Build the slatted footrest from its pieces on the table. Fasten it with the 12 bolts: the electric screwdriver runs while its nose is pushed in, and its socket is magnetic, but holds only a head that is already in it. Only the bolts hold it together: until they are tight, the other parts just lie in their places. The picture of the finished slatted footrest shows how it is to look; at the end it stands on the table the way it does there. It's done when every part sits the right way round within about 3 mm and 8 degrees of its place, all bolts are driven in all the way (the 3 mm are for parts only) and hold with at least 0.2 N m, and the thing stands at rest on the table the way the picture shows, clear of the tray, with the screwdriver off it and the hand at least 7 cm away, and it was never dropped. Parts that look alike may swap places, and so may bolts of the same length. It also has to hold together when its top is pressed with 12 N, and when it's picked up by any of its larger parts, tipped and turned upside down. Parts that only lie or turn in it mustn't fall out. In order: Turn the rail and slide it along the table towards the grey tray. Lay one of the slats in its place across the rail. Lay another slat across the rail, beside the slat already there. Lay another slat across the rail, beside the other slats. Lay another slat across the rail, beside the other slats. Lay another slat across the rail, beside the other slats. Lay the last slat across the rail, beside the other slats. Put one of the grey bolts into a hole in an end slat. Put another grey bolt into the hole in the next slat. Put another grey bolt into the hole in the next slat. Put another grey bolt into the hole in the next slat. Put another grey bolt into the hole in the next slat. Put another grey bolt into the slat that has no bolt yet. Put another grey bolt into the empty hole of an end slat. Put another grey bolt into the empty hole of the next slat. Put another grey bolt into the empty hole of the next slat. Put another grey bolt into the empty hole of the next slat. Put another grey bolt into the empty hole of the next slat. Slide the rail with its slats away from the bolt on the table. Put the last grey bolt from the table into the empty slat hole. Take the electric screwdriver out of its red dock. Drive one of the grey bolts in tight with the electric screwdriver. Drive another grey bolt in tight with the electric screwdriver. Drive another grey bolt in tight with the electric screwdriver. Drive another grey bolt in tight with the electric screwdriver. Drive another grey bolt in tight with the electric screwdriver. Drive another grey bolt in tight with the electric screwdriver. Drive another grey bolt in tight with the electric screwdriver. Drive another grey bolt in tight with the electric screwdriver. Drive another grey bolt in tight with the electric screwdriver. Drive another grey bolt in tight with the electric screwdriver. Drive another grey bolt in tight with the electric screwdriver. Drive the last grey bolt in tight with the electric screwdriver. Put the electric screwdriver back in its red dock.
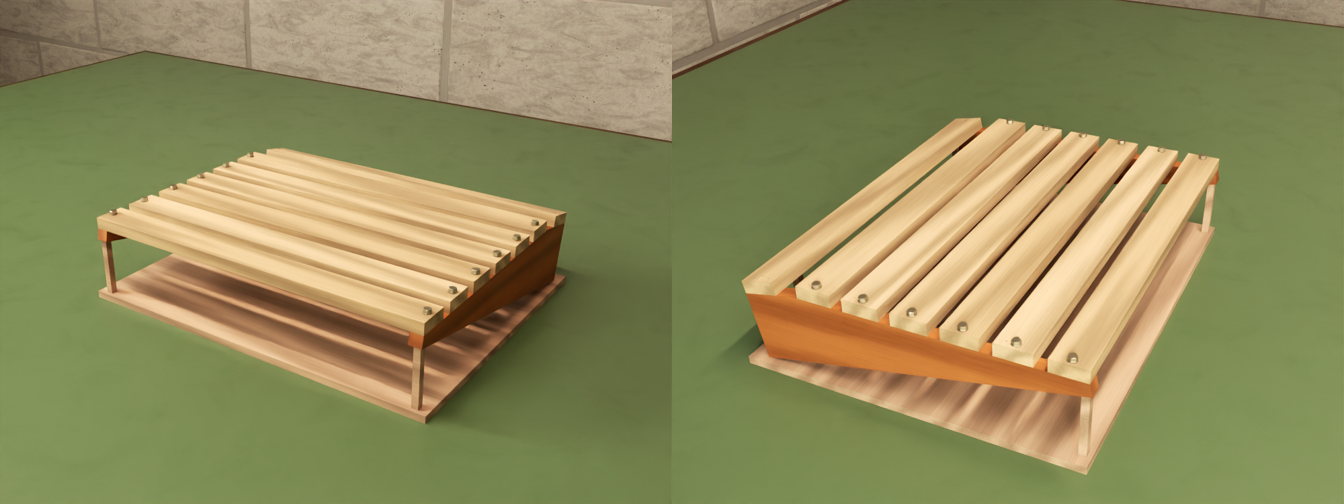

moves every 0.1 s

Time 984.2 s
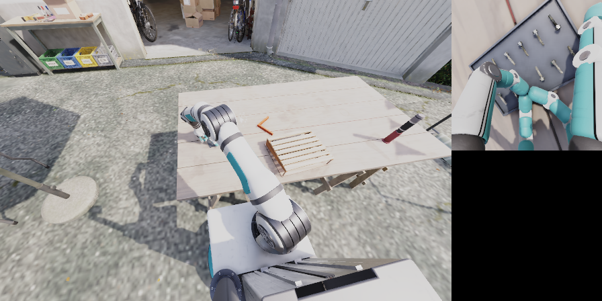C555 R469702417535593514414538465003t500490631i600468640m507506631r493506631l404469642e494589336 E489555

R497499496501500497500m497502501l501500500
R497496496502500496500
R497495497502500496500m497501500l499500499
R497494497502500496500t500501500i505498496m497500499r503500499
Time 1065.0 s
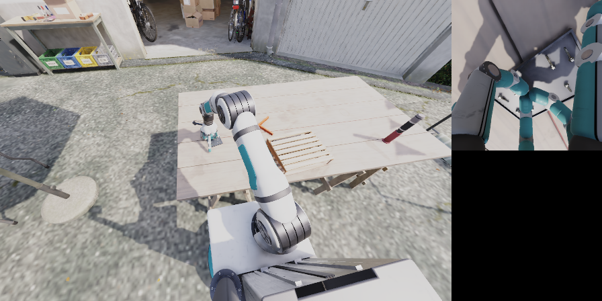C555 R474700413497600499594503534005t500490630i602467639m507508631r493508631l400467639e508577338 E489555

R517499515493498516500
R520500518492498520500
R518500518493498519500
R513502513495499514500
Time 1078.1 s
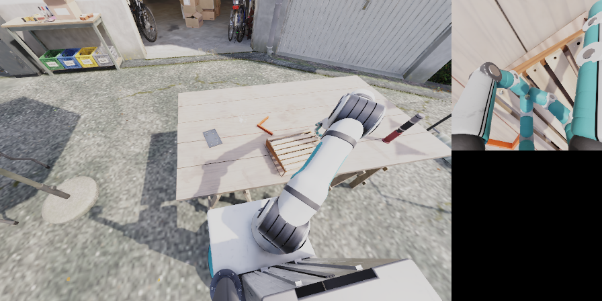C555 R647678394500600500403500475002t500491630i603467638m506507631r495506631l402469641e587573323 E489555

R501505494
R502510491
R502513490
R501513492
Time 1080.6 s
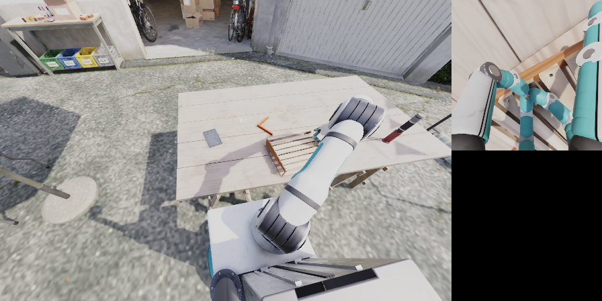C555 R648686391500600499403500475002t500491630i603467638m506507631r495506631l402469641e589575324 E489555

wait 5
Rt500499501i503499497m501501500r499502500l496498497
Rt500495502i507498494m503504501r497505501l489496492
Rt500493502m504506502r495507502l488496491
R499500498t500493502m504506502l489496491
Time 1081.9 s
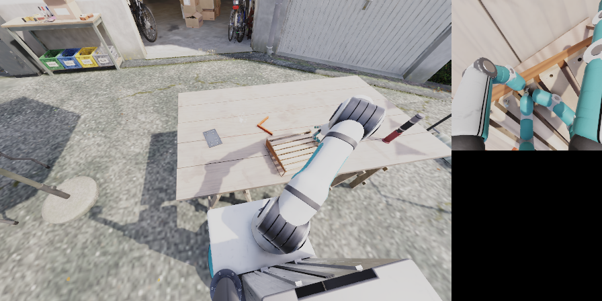C555 R648686391500600500403500475016t500483633i610464632m509513631r491512631l387464629e589575323 E489555

R498498498i503499497r498504503
R498495498i503499497m502503503r498504503
R499488499
R500480501t500502500i502499498m500499500r500499500
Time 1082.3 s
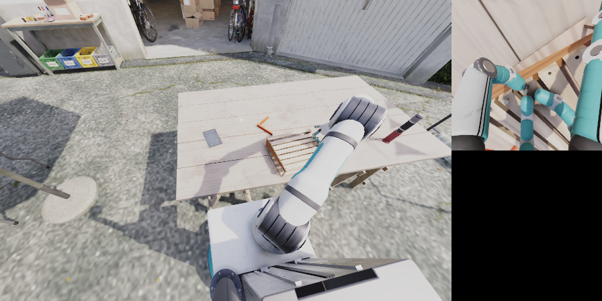C555 R647684391500600499403500475021t500483633i611464631m511516634r490515634l387464629e588574323 E489555

R501472510t500501499m499498498r501498498
R501471518t500502498i499500500m498496497r502496497l504501504
R500480515t500502499i497501503m497497498r502497498l506502505
Rt500502499i496501503
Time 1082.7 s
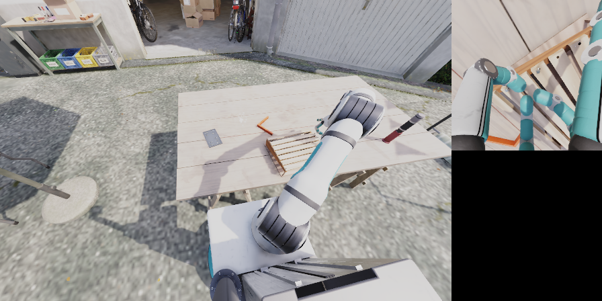C555 R648674396500600499403500475015t500485631i608465633m510513632r491512632l390464632e587574324 E489555

Ri497501502l506502505
Ri498501502m500499500r501499500l506502505
Rt500499502i507498494m500500501r500501501l494498495
Rl492497493
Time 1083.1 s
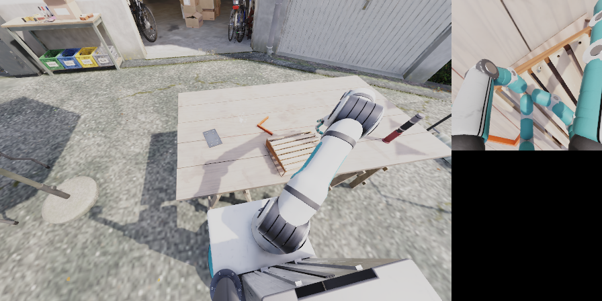C555 R648674396500600499403500475012t500486631i607465634m509512632r492511632l395466636e587574324 E489555

Rm500500501
hold
hold
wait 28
R498498499
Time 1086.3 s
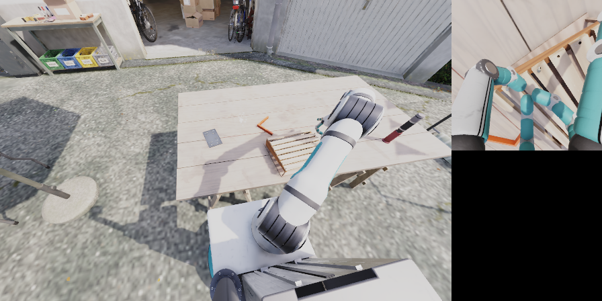C555 R648674396500600499403500475014t500485633i613464629m509512633r492512632l387463629e587574324 E489555

R492497500
R484495501
R474494502500499500500
R465492504
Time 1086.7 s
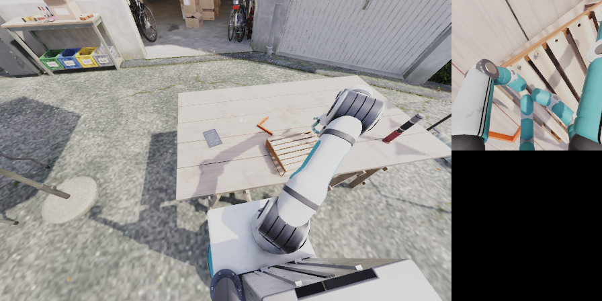C555 R640673397500600499403500474014t500485633i613464629m509512633r492512632l387463629e584570323 E489555

R456492505500499500500
R451493507500499500500
R448495508500499500500
R447497508500499500500
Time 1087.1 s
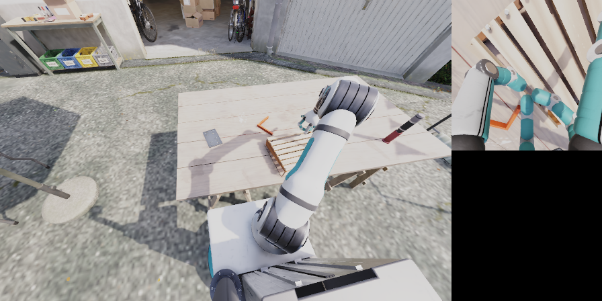C555 R620671401501600500404501473014t500485633i613464629m509512633r492512632l387463629e574562323 E489555

R447499508500498500500
R448499507
R448499505500499501500
R448499505500499501500
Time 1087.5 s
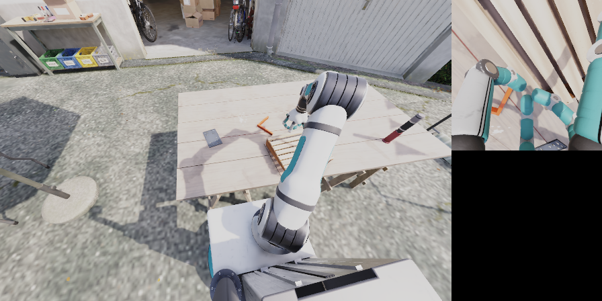C555 R600671404501600499404501471014t500485633i613464629m509512633r492512632l387463629e564557323 E489555

R449499505
R449499506500499500500
R449500506500498501500
R449500507
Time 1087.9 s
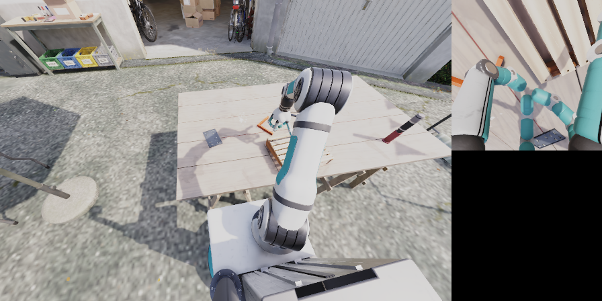C555 R576671408501600499405500469014t500485633i613464629m509512633r492512632l387463629e555554324 E489555

R449499506500499500500
R448499505500499500500
R448498505
R449498506500499501500
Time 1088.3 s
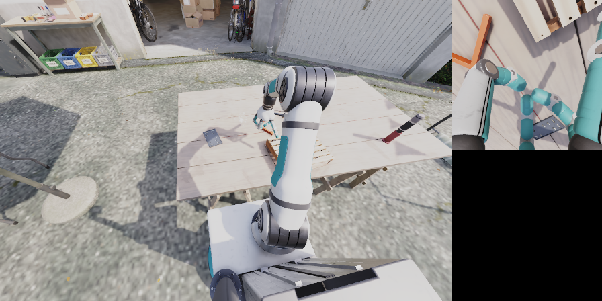C555 R554671411501600499405501468014t500485633i613464629m509512633r492512632l387463629e546553325 E489555

R450499507500498501500
R451500506
R450500505
R450499506501499500500
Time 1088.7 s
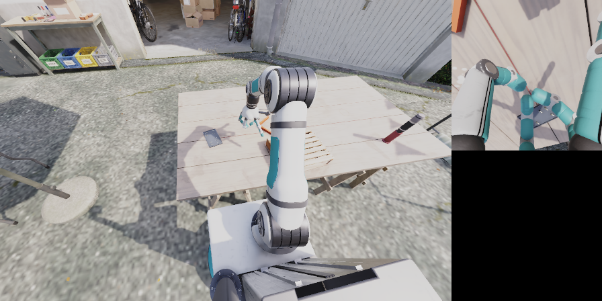C555 R533671414501600499406500467014t500485633i613464629m509512633r492512632l387463629e537555327 E489555

R450500507501498500500
R450502508
R451505508500499501500
R452509507500499501500
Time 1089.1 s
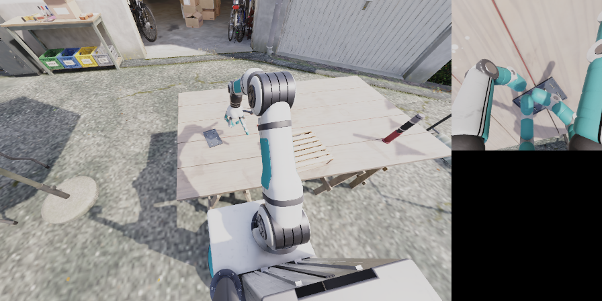C555 R514672417501600500406501465014t500485633i613464629m509512633r492512632l387463629e528559330 E489555

R454515506500499501500
R456520505
R459525505500499501500
R462528504
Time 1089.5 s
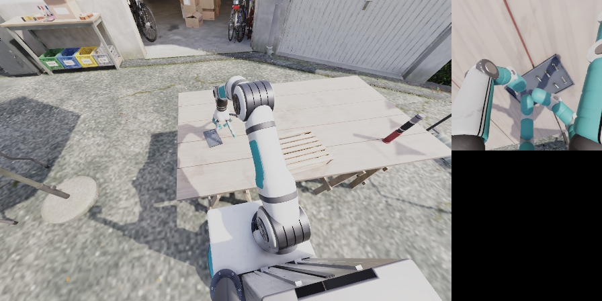C555 R493682420501600499407500463014t500485633i613464629m509512633r492512632l387463629e519568335 E489555

R468528504501499500500
R475523503501499500500
R483516502
R490509501
